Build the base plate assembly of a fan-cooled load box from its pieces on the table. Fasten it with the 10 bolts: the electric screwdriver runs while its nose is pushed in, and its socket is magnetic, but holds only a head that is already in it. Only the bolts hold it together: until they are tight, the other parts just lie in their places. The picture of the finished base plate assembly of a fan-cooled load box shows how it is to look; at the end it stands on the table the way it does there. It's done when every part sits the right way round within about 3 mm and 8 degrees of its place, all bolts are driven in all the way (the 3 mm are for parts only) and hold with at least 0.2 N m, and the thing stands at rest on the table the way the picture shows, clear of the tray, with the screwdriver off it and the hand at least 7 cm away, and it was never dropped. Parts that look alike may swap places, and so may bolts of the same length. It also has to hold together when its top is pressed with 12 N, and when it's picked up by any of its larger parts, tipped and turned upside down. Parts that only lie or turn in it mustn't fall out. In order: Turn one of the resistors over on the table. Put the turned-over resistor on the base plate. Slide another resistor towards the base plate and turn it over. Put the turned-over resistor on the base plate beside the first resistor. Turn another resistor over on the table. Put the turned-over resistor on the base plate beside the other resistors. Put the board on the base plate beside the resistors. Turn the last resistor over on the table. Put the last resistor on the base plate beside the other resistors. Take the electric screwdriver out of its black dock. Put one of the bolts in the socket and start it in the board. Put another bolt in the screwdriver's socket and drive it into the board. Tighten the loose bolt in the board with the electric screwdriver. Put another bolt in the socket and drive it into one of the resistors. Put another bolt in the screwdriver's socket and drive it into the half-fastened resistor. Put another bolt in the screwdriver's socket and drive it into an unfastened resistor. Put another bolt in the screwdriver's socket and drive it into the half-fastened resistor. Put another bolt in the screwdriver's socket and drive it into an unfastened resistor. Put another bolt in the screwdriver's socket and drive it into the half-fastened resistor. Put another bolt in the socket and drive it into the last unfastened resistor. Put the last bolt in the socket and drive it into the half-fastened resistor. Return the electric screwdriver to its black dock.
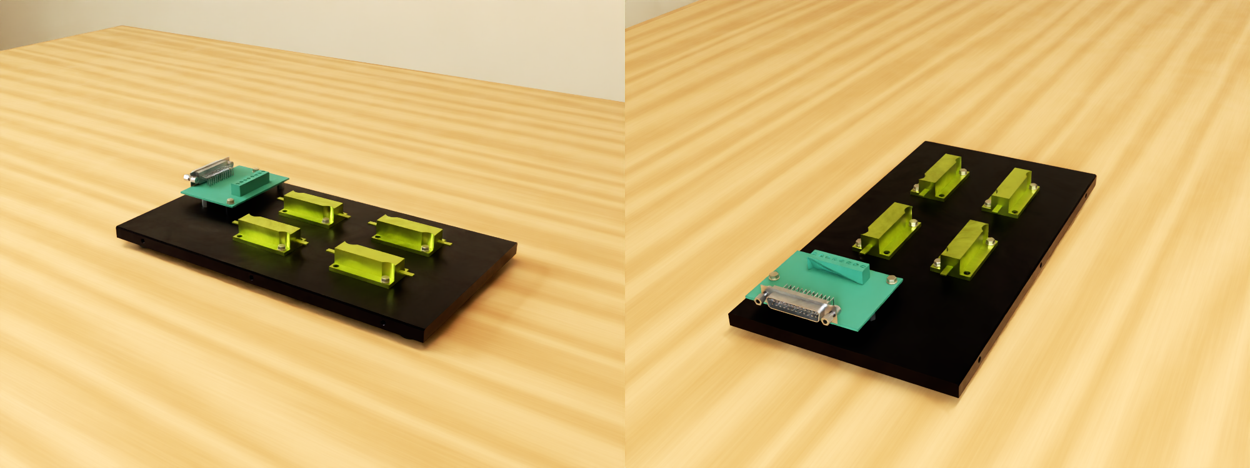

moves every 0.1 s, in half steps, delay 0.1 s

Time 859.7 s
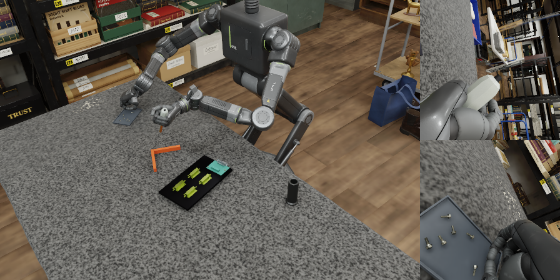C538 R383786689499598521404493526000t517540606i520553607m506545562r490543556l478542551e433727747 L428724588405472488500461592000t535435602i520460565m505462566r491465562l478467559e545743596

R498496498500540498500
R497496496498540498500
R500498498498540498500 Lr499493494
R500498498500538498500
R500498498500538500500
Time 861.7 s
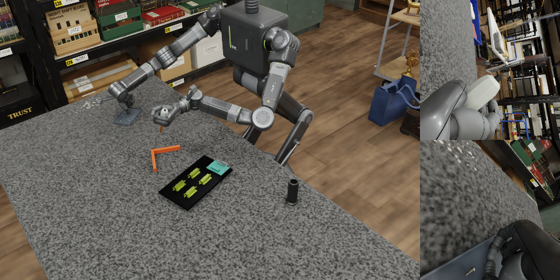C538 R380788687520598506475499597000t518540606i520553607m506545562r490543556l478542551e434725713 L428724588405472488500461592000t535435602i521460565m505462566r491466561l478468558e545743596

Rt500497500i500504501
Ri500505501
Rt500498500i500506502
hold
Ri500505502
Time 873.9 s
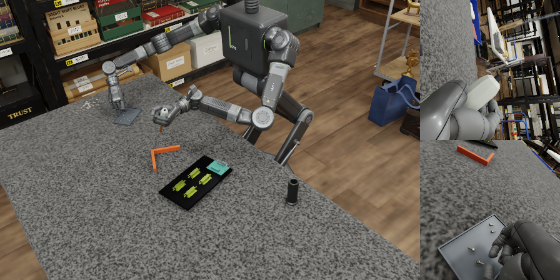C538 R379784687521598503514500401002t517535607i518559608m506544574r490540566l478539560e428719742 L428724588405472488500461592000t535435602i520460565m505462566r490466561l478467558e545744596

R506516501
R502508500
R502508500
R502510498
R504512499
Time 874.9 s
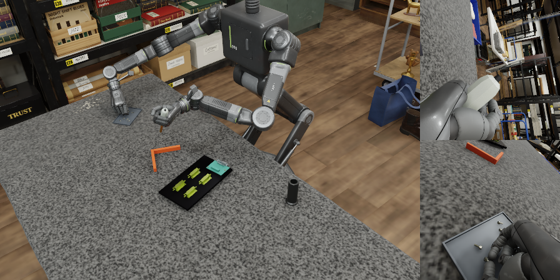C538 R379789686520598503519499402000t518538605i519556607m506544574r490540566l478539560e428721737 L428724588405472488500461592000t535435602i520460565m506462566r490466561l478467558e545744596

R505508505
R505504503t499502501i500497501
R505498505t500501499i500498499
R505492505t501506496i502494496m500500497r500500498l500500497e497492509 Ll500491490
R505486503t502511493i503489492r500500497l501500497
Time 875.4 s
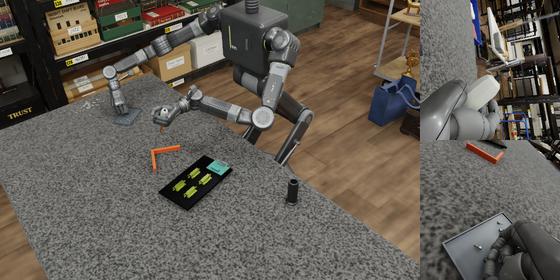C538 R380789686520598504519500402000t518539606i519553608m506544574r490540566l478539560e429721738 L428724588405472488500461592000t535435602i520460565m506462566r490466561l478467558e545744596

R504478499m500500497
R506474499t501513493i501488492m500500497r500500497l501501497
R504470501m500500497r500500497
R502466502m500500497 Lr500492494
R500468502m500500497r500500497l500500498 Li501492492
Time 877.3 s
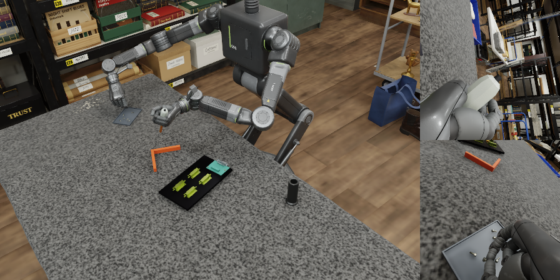C538 R380779687520598504519501402000t518540606i520552608m506545562r490543556l478542551e428717744 L428724588405472488500461592000t535435602i520460565m505462566r490466561l478467558e545743596

R514484477510520488500
R519490466514526486500
R520494464515530483500
R524494462513532482500
R524496463513532482500
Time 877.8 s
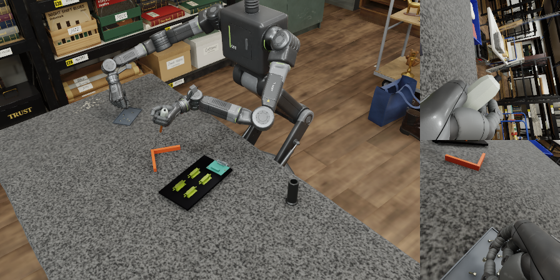C538 R384776680533594509499510400000t518540606i520552608m506545562r490543556l478542551e427716743 L428724588405472488500461592000t535435602i520460565m505462566r490466561l478467558e545743596

R524496463513532482500
R523496466513530480500e496496487 Lr499492494
R523496466511530480500
R523496466509532478500 Ll500491490
R523494466507532479500
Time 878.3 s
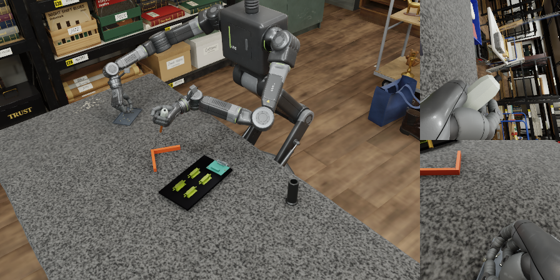C538 R390776671551586507475523406000t518540606i520552608m506545562r490543556l478542551e427717740 L428724588405472488500461592000t535435602i520460565m505462566r490466561l478467558e545744596

R523494468507530479500
R523496468506530477500
R523498470504530477500 L500498502502502500500
R523498470502532477500 L493498507504504501500
R523496468500532478500 L481500517507506505500
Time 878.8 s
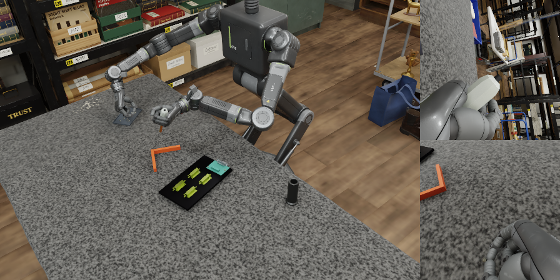C538 R396775663568573495456534417000t518540606i520552608m506545562r490543556l478542551e427719738 L428724588405472489501460592000t535435602i520460565m505462566r490466561l478467558e545744596

R523496470500532478500 L463506531514510510500e469502521
R523496470498530476500 L445512546520514513500
R525498469498532476500 L431516558525518514500
R523498468496532476500 L426520567527520516500e444502552
R522496472497528480500 L428526565527520516500
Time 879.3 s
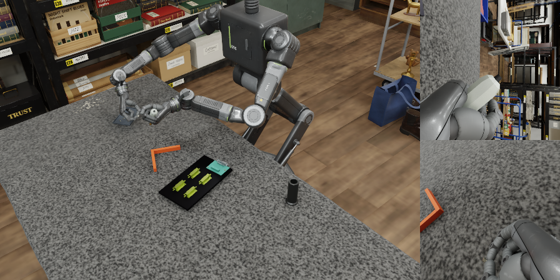C538 R401774654577558474443545431000t518540606i520552608m506545562r490543556l478542551e429722740 L415727599407463494515448584000t535435602i520460565m505462566r490466561l478467558e536745603

R518494477497524482500 L433530562523518514500
R515496483498518486500 L456530552513510508500
R510496488499512492500 L479524542507504503500
L494516527e489500518
Ri502487491 L499508516
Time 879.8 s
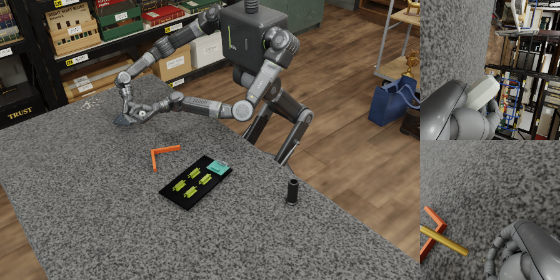C538 R404773648578548460438551440000t518540606i520552608m506545562r490543556l478542551e431725743 L402733612411455498529440574000t535435602i520460565m505462566r490466561l478467558e526746616

R504498499500500500500
Rt503512492
hold
hold
hold
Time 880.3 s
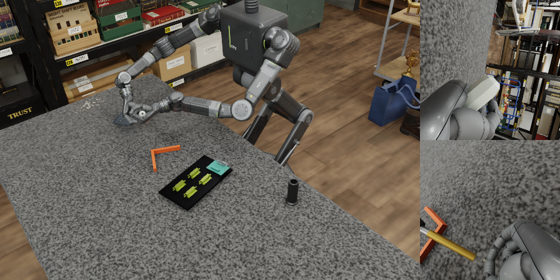C538 R405773648578548460438551440000t519540606i519552608m506545562r490543556l478542551e431725743 L402735614410456498528439574000t535435602i520460565m505462566r490466561l478467558e525746617

Ri503488492
hold
Lr500492494
hold
hold
Lr499492494
hold
hold
hold
Ll499491490
Lr498492494
hold
Rt501512492
hold
hold
hold
Li500492492
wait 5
Lr499492494
hold
hold
hold
hold
Ll500491489
hold
hold
hold
hold
Li501493492
Lr500492495
Ri503488491
Ll500491490
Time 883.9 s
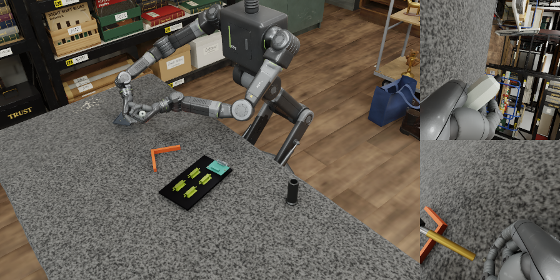C538 R405773648578548460438551440000t519540606i519552607m506545562r490543556l478542551e431725743 L402734614410456498528439574000t535435602i520460565m505462565r491465561l478467558e525746617

hold
Lr499492494
hold
R504496499499502504500
R506496501497506509500
R506496501496512515500 Lr498492494
R505494503493518521500
R507494503492522526500t500512492e505490556
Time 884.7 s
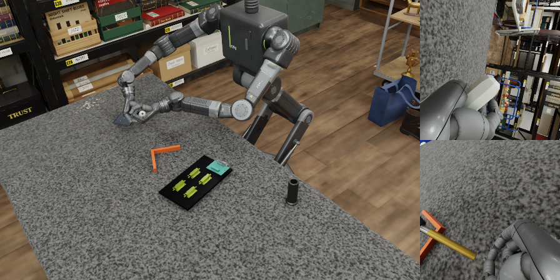C538 R405773648572553455431545443000t519540606i519552607m506545562r490543556l478542551e432725746 L402734613410456498528439574000t535435602i520460565m505462565r491466561l478467558e525746617

R508492501491524530500 Ll499491490
R508492499491526532500
R508492499491526530500
R510492498491524528500
R512492498490520526500
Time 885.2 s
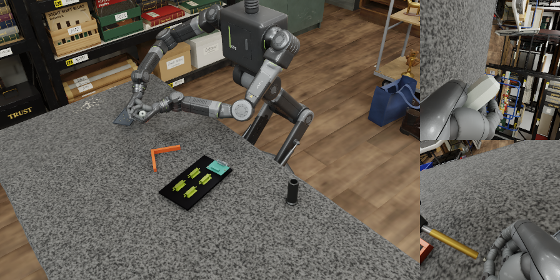C538 R405773648545564438412521457000t519540606i519552607m506545562r490543556l478542551e433722759 L402734614410456498528439574000t535435602i520460565m505462565r490466561l478467558e525746616

R508492499493516521500
R504496501496512513500
R500496500497506507500
R500498500
Ll500491490
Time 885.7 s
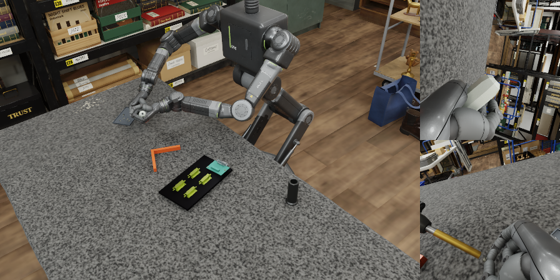C538 R405772647530565431406507466000t519540606i519552607m506545562r490543556l478542551e438727763 L402734613410456498528439574000t535435602i520460565m505462565r490466561l478467558e525746616

hold
hold
Lr499492494
Li500492493
hold
hold
hold
hold
hold
hold
Li501493492
hold
hold
hold
Ri503487491
hold
hold
hold
hold
Ll499491490
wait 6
Lr500492494
Ll500491490
hold
Li500493492
hold
Lr499492495
hold
Lr498492494
hold
hold
hold
hold
hold
Rt500512493
hold
hold
hold
R504496499
R503492495502500502500
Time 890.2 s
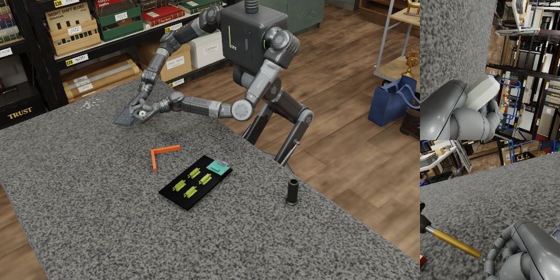C538 R405772647530565431406507466000t519540606i519552608m506545562r490543556l478542551e438727763 L402734614410456498528439574000t535435602i520460565m505462566r490466561l478467558e525746616

R505490493504500501500
R505488491
R505490491
R505492491
R505492493
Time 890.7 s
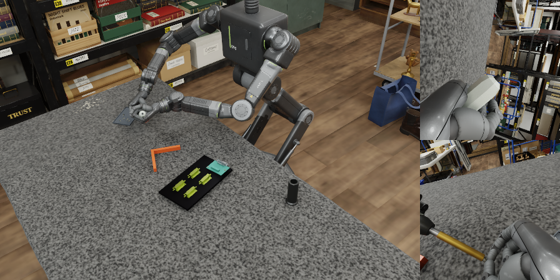C538 R405771646530567432406507466000t518540606i519552608m506545562r490543556l478542551e437727762 L402734613410456498528439574000t535435602i520460565m505462566r490466561l478467558e525746616

R505492491t500512492
R507490491
R506488489
R506488489
R506488489
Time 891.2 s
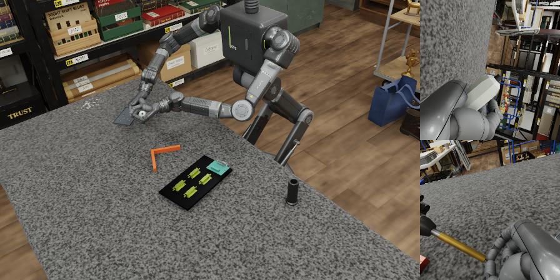C538 R406770645530567432406507466000t517540606i519552608m506545562r490543556l478542551e437727761 L402734613410456499528440575000t535435602i520460565m505462566r490466561l478467558e525746616

R506488489
Lr499492494
hold
Ll499491490
R505492495 Li501493492
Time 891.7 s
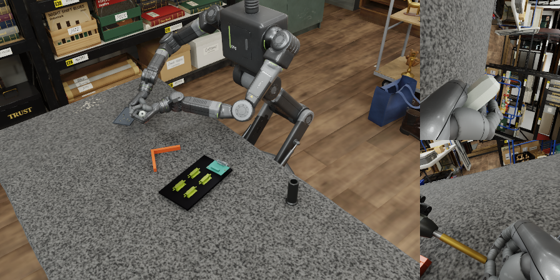C538 R406770644529567432406507467000t517540606i519552608m506545562r490543556l478542551e437728760 L402734613410456499528440575000t535435602i520460565m505462566r490466561l478467558e526745615

R504494497
R502496502
R502496502
R502496502
R502496502t502512493
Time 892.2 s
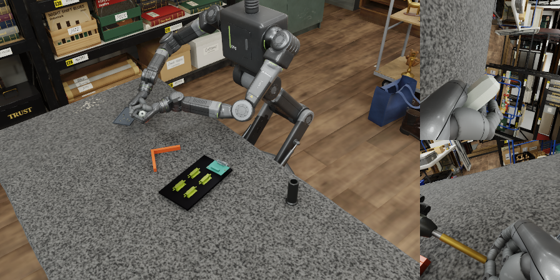C538 R406770645530567432406507466000t517540606i519552608m506545562r490543556l478542551e437728761 L402734613410456499528440575000t535435602i521460565m505462566r491466561l478467558e525746616

R502496502
R502496502
hold
hold
hold
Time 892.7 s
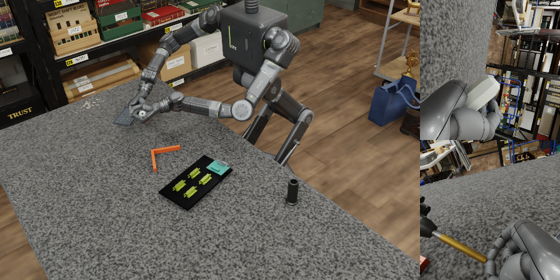C538 R406770645530567432406507466000t517540606i519552608m506545562r490543556l478542551e437727761 L402734613410456499528439574000t535435602i520460565m505462566r491466561l478467558e525746616

Li500493492l500491490
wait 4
Rt502509495i502490493
Rt502506496i502492494
Rt501505497i501493495
Rt501503498i501495496
R504498499t501503499i501496497
Rt501502499
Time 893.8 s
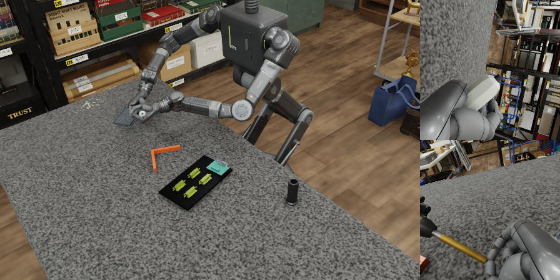C538 R406770645530567432406507466000t517540606i519552608m506545562r490543556l478542551e437727761 L402734613410456499528439574000t535435602i520460565m505462566r491466561l478467558e525746616

R503500504i501497498m500500501r500500501l500500501
R501502506t501501500m500500502l500499501 Ll500492491
R501504508m500499503r500499502l501499502
R500506510r500499502
R500508512m500500502l501499502
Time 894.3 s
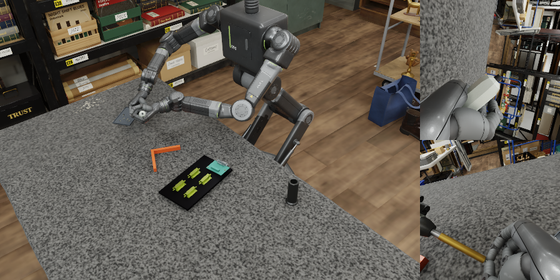C538 R405771646530567432406507466000t518539606i520552608m506544565r490542557l478541552e437727762 L402735614410456498529439574000t535435602i520460565m505462566r490466561l478467558e525746616

R500506512i500498498m500500502r500500502
R502504510t500502499i500498500
Ri500499500l500500501
Rm500500501
Rt500502499 Ll500493490
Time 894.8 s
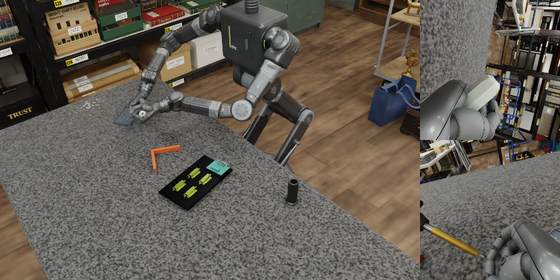C538 R405772649530567432406507466000t518540606i520551607m506544567r490542560l479540554e438727764 L402734614410456498528439574000t535435602i520460565m505462566r490466561l478467559e525746616

hold
R502498500
Rr500500501
hold
hold
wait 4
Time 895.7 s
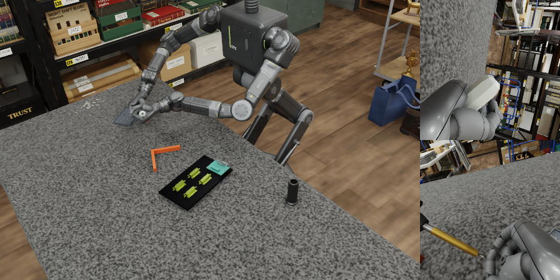C538 R405773649530567432406507466000t518540606i520551607m506544568r490542561l479540554e438727764 L402734614410456498528439574000t535435602i520460565m505462566r490466561l478467558e525746617

hold
hold
hold
hold
hold
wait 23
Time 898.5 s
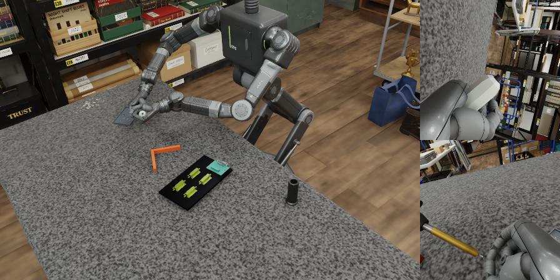C538 R405773649530567432406507466000t518540606i520551607m506544568r490542561l479540554e438727764 L402734614410456498528439574000t535435602i520460565m505462566r490466561l478467558e525746616

hold
hold
Li501493492
Ll501492490
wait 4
Ll500493490
hold
hold
Li500493492
hold
hold
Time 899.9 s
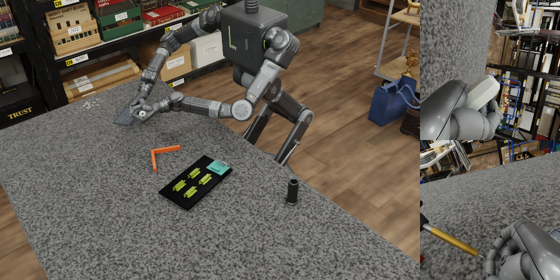C538 R405773649530567432406507466000t518540606i520551607m506544568r490542561l479540554e438727764 L402734614410456498528439574000t535435602i520460565m505462565r490466561l478467558e525746616

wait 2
Rt500500499i500501500m500500502r500499501l500500501
Rt500497500i499505500r500499503l500500502
Rt500495501i499508501m500501504r500498504l500500503
Rt500495501
Rm500500502r500500502
Rm500500502r500500502l500499502
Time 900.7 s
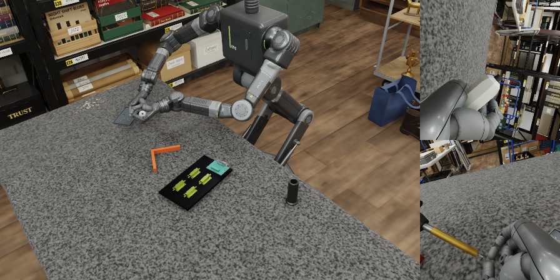C538 R405773649530567432406507466000t518536606i519557608m506545571r490540564l478540557e438727764 L402734614410456498528439574000t535435602i520460565m505462565r490466561l478467558e525746616

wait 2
Rm500499501
hold
Rm500499501 L505490493
L509484482500500498500
L528476461493496495500
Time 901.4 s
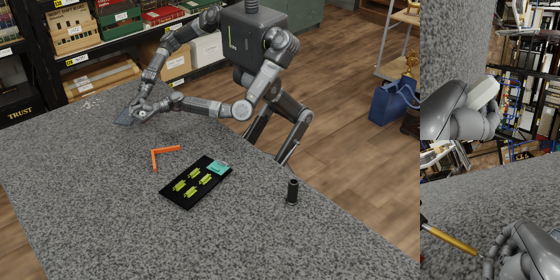C538 R405773649530567432406507466001t518534607i519559608m506544574r490540566l478539559e438727764 L402734613410456498528439574000t535435602i520460565m505462565r490466561l478467558e525746616

R504496497 L549472443486490490500
R504486497 L563468429479484485500e543494442
R505478493500500502500 L567466428475480482500
R515478471503498506500 L571466425470478479500
R531484440504492510500 L573470425470478479500e546486446
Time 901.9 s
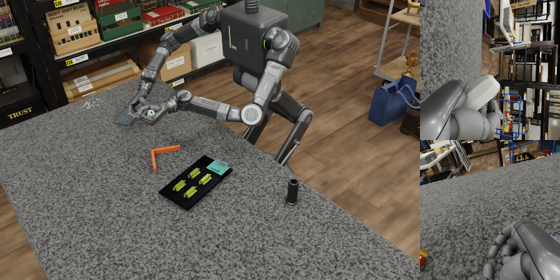C538 R405770648529567432406506466001t518534607i519559608m506543574r490540566l478539559e438726764 L415727597406465494513450586000t535435602i520460565m505462565r490466561l478467558e534745605

R541490416505490515500 L568474424472478480500
R545494407505488517500e497530421 L564476424472478480500
R546498399505488519500 L562480425470478479500
R545498395505488519500 L560480423470478479500l500493491e541476457
R548498399505488517500 L558486423470478481500
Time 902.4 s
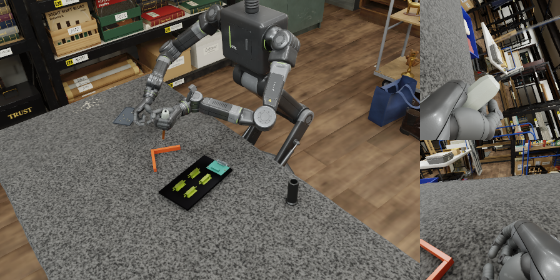C538 R415769625526574438410495457001t518534607i519559608m506543574r490540566l478539559e437733747 L431723578403480483488474596000t535435602i520460565m505462565r490466561l478467558e546741593

R551492402503488520500 L556488424470478481500
R551492402503488520500e513510407 L555498428470478481500e538482471
R551492402501488520500 L554506432472478480500
R549494403501488518500 L548522437475480482500
R550498400501488518500 L541536444479484485500
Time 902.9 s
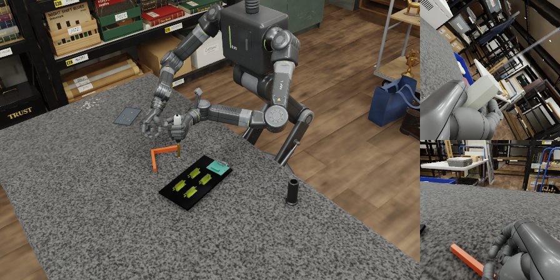C538 R427769600520579442417482447001t518534607i519559608m506543574r490540566l478539559e440737723 L445723558406490468468502595000t535435602i520460565m505462565r490466561l478467558e556736585

R548500401499488520500e530494404 L525544465486490490500e516502497
R546504401499488520500 L512544488
R538504411499490518500 L503534504500498498500
R532500424498490514500 L499522508
R522504450498494511500 L499508506
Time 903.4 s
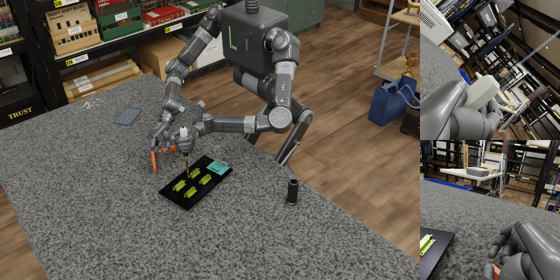C538 R438770575513582445427470439001t518534607i519559608m506543574r490540566l478539559e449736699 L450734552407493463463512592000t535435602i520460565m505462565r490466561l478467558e560737585

R512508476
R503508495498500502500 L501496504
R500502502
hold
hold
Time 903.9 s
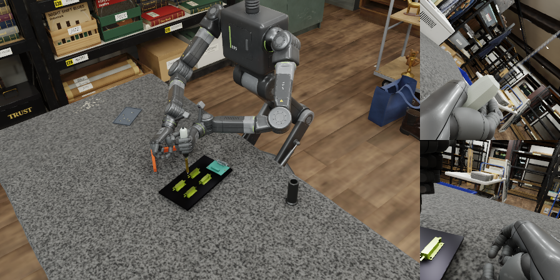C538 R441772570511582444429467437001t518534607i519559608m506543574r490540566l478539559e453735692 L450735552407493463462511592000t535435602i520460565m505462565r490466561l478467558e560738585

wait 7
Lr500492495
hold
hold
hold
Lr499492494
hold
hold
Lr498492494l501493491
hold
hold
Li501493492l500493491
Ll499491490
hold
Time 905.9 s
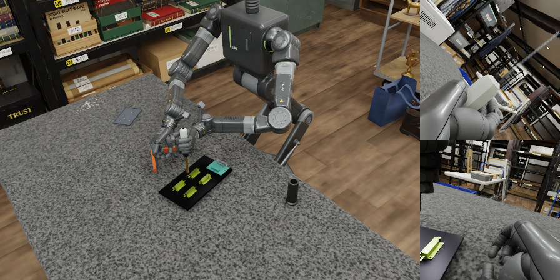C538 R440772570511582444429467438001t518534607i519559608m506543574r490540566l478539559e453735692 L450735552407493463462511592000t535435602i520460565m505462565r490466561l478467558e560738585

hold
Lm499491494
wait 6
Li500493492
Lm500491494
hold
hold
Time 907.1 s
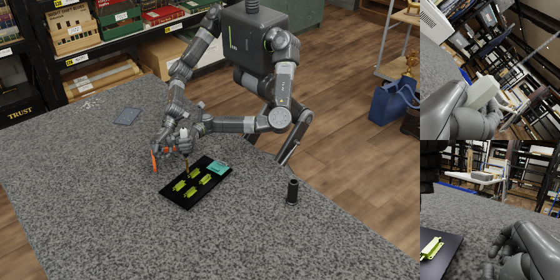C538 R440772570511582444429467438001t518534607i519559608m506543574r490540566l478539559e453735692 L450735552407493463462511592000t535435602i520460565m505462565r490466561l478467558e560738585

Lr500492494
Ll500491490
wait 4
Lr499492494
hold
Lr498492495
hold
hold
Lm500491494
hold
Lr499492494
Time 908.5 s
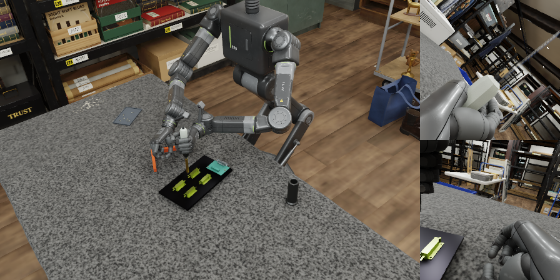C538 R440772570511582444429467438001t518534607i519559608m506543574r490540566l478539559e453735692 L450735552407493463462511592000t535435602i520460565m506462565r490465561l478467558e560738585

hold
hold
hold
hold
hold
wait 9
